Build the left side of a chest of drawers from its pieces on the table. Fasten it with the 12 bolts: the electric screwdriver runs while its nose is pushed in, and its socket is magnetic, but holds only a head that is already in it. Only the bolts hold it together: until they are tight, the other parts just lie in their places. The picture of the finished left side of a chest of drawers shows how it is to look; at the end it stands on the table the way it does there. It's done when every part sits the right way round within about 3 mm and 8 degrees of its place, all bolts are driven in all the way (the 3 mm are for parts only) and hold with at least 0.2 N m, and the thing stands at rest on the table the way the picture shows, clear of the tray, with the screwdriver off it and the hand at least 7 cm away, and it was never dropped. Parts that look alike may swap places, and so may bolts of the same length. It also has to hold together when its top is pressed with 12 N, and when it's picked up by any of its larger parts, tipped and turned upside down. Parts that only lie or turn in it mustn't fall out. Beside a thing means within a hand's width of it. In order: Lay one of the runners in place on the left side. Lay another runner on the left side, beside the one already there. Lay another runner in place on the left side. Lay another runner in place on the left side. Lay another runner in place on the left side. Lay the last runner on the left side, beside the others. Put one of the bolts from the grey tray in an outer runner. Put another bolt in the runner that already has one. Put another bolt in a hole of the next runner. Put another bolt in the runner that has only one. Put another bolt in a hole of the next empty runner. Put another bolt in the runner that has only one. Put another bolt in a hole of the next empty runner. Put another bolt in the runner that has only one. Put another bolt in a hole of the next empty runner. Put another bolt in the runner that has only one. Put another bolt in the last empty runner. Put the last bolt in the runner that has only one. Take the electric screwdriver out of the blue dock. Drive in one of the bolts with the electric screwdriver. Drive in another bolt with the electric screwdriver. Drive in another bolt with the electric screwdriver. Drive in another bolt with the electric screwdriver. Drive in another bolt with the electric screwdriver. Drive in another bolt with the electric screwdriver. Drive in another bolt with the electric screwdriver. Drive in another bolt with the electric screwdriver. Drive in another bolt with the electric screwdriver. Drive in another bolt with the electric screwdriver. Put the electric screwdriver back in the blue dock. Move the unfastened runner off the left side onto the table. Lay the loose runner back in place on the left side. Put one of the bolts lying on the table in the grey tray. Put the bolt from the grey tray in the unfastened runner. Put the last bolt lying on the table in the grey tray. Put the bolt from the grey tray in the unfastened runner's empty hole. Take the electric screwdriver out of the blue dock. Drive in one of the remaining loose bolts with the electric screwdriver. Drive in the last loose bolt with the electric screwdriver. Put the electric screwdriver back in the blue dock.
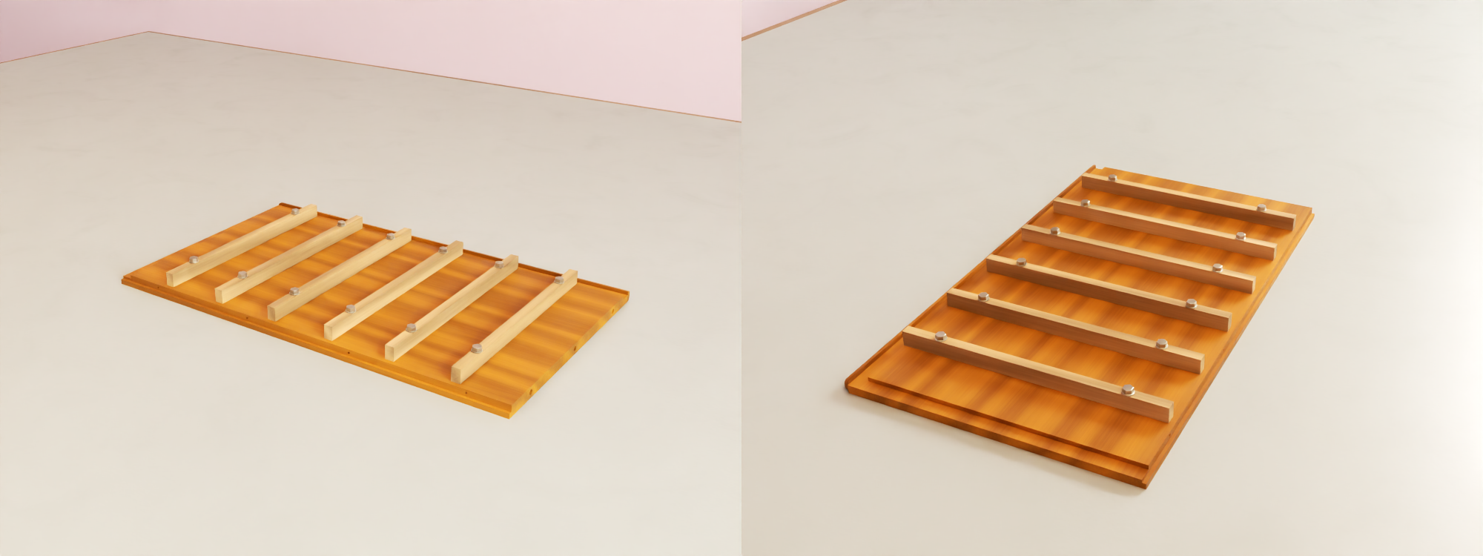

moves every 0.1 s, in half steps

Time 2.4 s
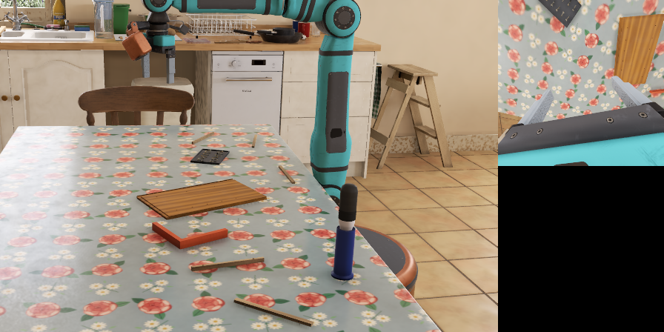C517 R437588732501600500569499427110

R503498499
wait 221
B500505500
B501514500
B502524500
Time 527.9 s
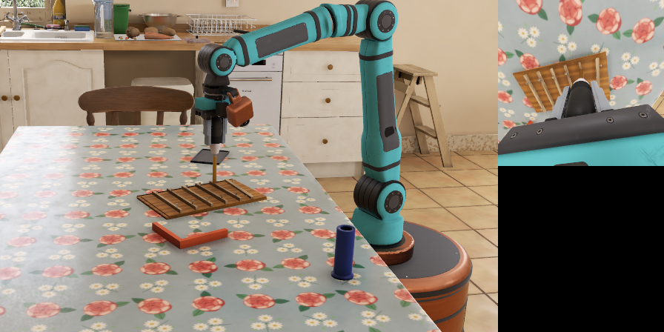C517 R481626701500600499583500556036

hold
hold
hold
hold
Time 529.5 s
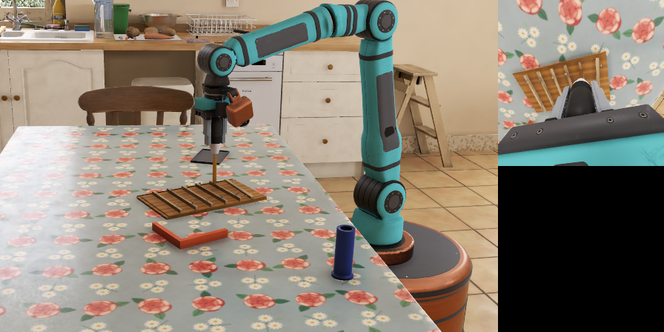C517 R481626701500600499583500556036

hold
hold
hold
hold
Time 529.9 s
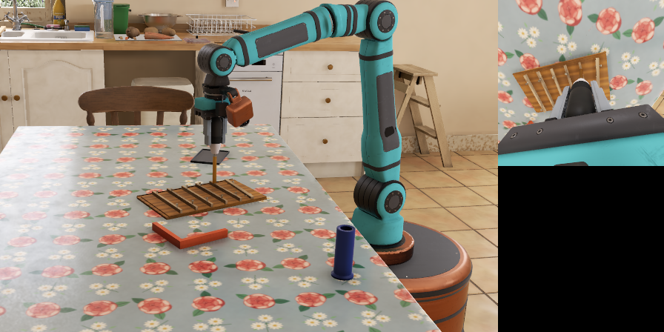C517 R481626701500600499583500556036

hold
hold
hold
hold
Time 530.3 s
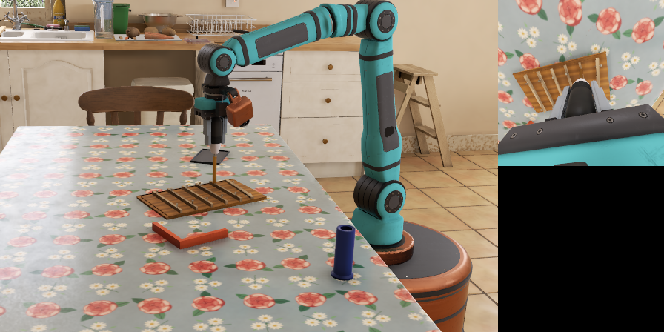C517 R481626701500600499583500556036

hold
hold
hold
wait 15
R503502499
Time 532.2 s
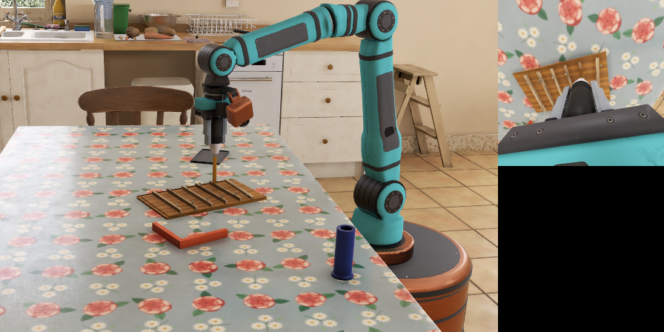C517 R481626701500600499583500556036

R504498498
R508494495503500499500
R511494490505500503500
R515496484508500505500
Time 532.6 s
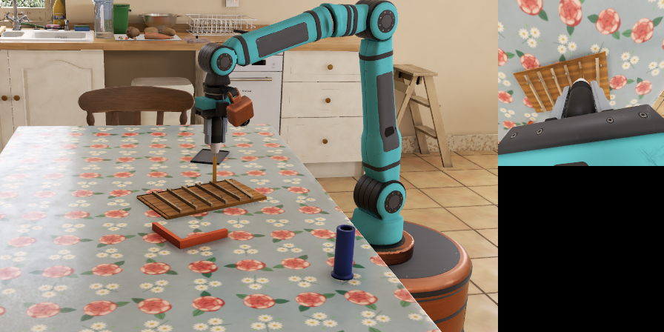C517 R481625700499600501583500556036

R520498480513500509500
R522500476515500510500
R523502475517500511500
R523504475517500511500
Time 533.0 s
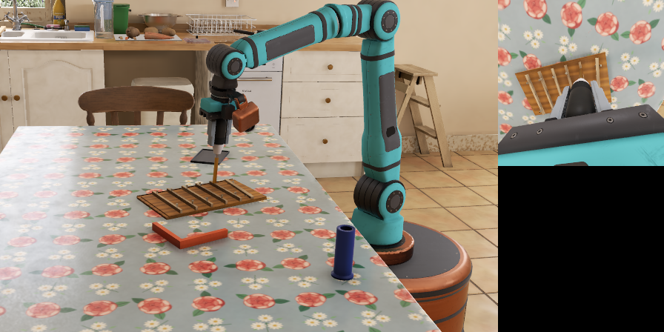C517 R483625697492599511583501556036

R523506475518500512500
R522508474520500513500
R521510475520500513500
R520510477518500512500
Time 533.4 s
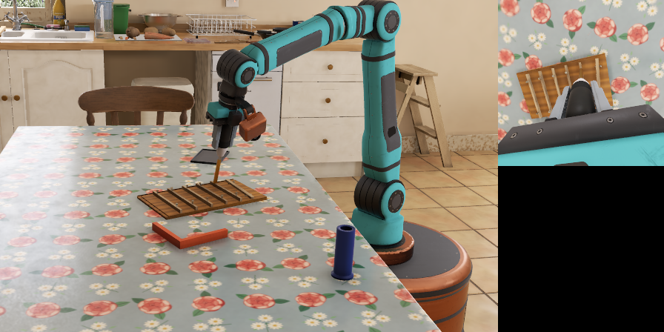C517 R486625694484596522583500556036

R517508480517500511500
R515506484515500510500
R511504486513500506500
R508500491509500504500
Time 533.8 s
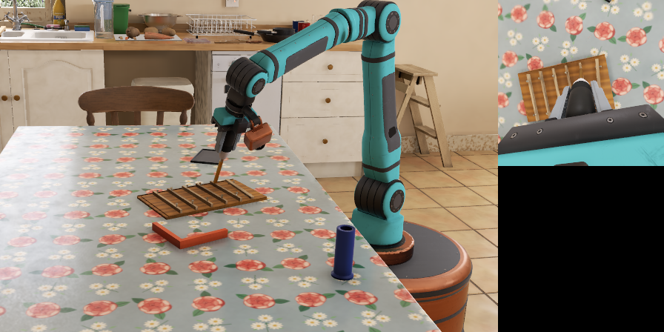C517 R488627690477591534583500557036

R506498494505500503500
R504492498503500502500
R504486498
R493476503494500494500
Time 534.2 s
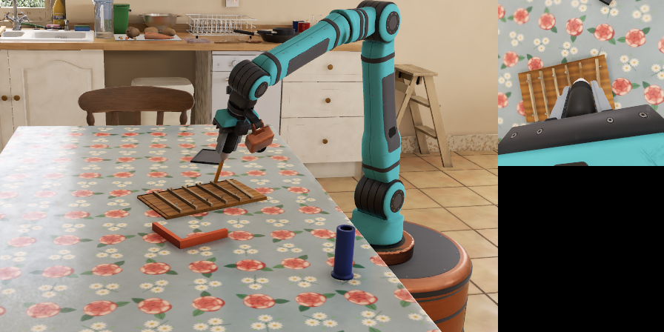C517 R489627689475590536582500557036

R480466509481500485500
R462462514469500478500
R449464512462500473500
R442472505461500475500
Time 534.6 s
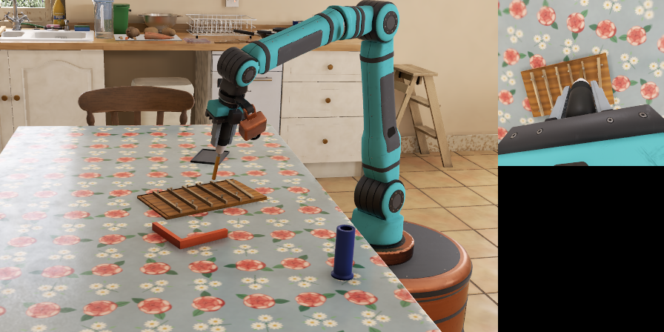C517 R484622691484596524582499557036

R438480500465500477500
R442486501468500479500
R452490505471500479500
R465492506478500483500
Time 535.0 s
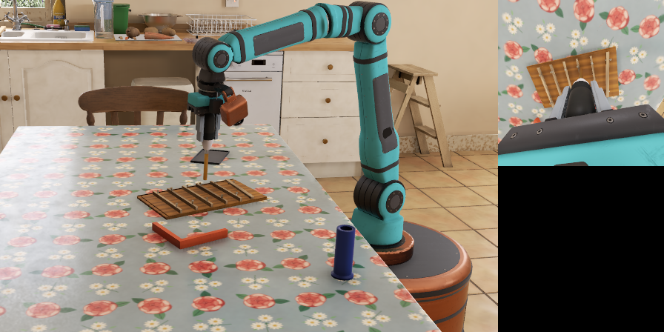C517 R475620691497600506582500557036

R481494507
hold
hold
hold
